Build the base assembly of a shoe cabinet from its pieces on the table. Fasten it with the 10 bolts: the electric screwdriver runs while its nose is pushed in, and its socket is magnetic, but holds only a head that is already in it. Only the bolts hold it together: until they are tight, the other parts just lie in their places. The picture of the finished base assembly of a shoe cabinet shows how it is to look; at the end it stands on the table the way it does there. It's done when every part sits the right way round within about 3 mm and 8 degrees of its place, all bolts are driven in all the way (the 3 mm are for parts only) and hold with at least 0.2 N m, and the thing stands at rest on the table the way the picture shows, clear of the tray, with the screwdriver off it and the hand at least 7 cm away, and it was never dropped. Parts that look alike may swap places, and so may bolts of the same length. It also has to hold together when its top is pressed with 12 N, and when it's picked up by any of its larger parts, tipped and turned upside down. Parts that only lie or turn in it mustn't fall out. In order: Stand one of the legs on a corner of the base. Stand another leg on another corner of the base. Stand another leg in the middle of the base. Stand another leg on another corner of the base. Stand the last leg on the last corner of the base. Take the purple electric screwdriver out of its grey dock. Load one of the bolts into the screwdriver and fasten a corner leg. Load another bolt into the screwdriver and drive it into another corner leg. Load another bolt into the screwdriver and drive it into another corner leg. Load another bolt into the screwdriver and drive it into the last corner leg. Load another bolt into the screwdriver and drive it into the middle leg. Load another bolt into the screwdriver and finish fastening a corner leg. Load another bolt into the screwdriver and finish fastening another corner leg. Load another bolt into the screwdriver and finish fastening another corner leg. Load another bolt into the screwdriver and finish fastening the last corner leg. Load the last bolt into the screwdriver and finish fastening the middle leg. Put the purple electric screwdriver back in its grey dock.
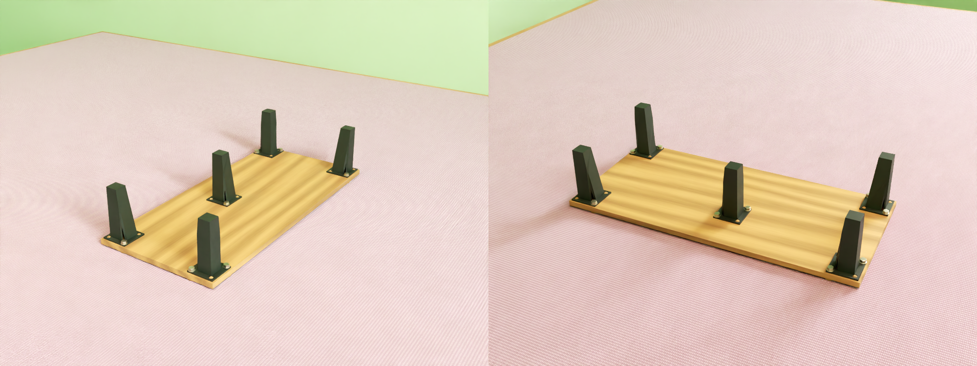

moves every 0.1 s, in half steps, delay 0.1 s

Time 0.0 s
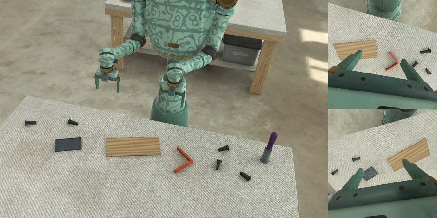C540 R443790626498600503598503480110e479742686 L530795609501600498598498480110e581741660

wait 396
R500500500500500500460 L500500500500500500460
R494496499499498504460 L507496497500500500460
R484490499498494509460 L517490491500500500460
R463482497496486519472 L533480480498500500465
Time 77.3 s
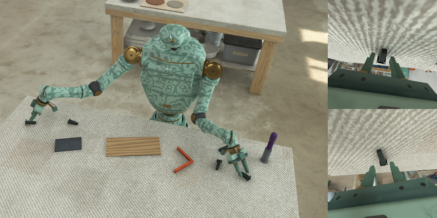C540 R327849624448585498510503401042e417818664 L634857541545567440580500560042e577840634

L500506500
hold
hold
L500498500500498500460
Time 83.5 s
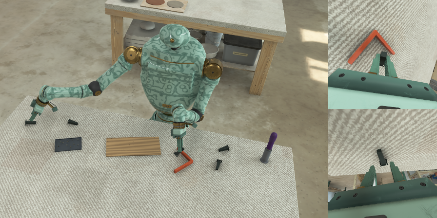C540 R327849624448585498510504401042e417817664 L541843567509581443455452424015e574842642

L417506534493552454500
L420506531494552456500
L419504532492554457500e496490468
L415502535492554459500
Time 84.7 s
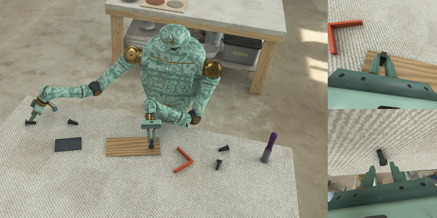C540 R327849624448585498510503401042e417817664 L506846581506568427401497489015e568836631

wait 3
L500498500500502500500
hold
L506500497
L513502493
L524504487500500502500
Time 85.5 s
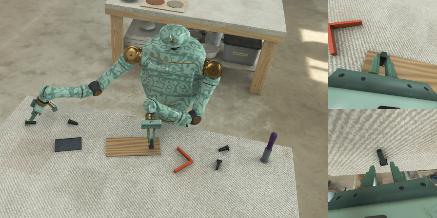C540 R327849624448585498510503401042e417817664 L506846581505568427401497490015e570837630

L532506484501500504500
L533508483
L532510484
L526510487498500502500e533498483
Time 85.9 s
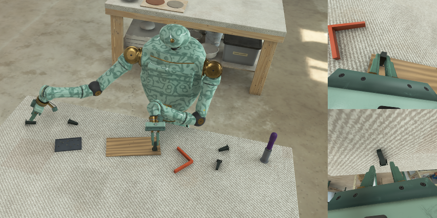C540 R327849624448585498510503401042e417817664 L512847578504568427401495490015e576837628

L517510493
L509510496
L504508499
L500508500
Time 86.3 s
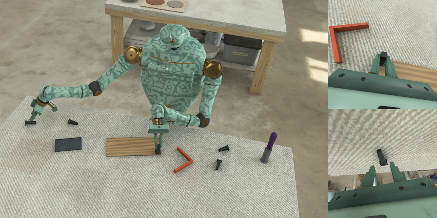C540 R327849624448585498510503401042e417817664 L516849576503568426401494490015e581837626

L500506502
L500504502
L500506502502500500500
hold
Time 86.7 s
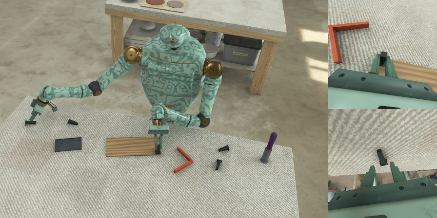C540 R327849624448585498510503401042e417817664 L516850576503567426401494490015e581837626

L502508500
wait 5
L500502500
L500500500
L500498500
L502498502
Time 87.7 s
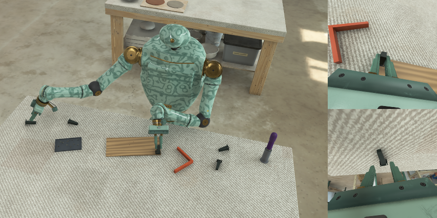C540 R327849624448585498510503401042e417817664 L516850576503568427401494490015e581837626

L502500502
L500504502
L500506502
hold
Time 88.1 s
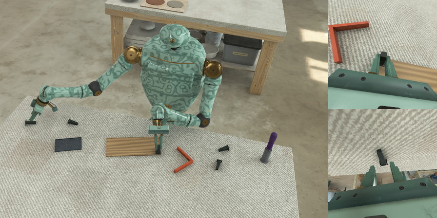C540 R327849624448585498510503401042e417817664 L516851576504568427401494490015e581837626

hold
hold
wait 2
L500504498500500500519
L502502498
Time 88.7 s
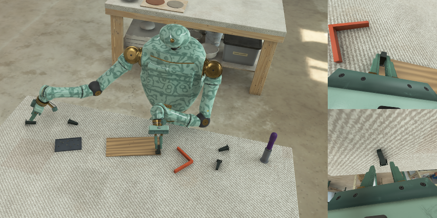C540 R327849624448585498510503401042e417817664 L516851576503568426401494490020e582837626

L502498500500500500508
L501494504
L499490506
L498478511
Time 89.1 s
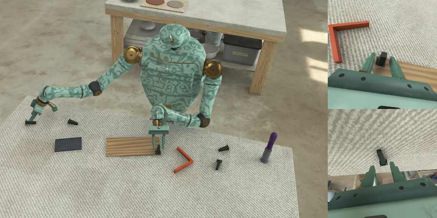C540 R327849624448585498510503401042e417817664 L516851576504568427401495490042e582837626

L499464516
L500456520
L500452520
L499460516500500500500
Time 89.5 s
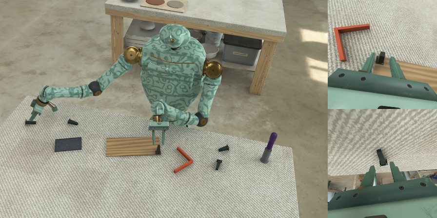C540 R327849624448585498510503401042e417817664 L516843580503568427401494490042e577839631

L498472511
L499486506
hold
hold
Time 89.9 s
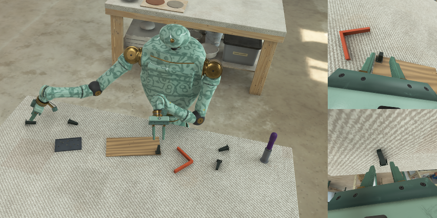C540 R327849624448585498510503401042e417817664 L515838582503568427401494490042e574839633

hold
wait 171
R498504500
R496510501
R494520499
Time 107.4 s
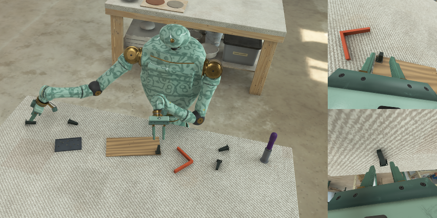C540 R327850624448585498510503401042e416817664 L515838582503568427401494490042e574839633

R492528500498498502500
R492532500
R494534501
R496526501
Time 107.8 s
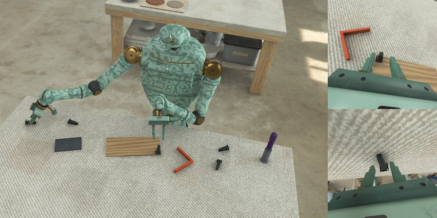C540 R325856623447585497511503401042e416817665 L515838582503568427401494490042e574839633

R498518500
R500512500
R500508500
hold
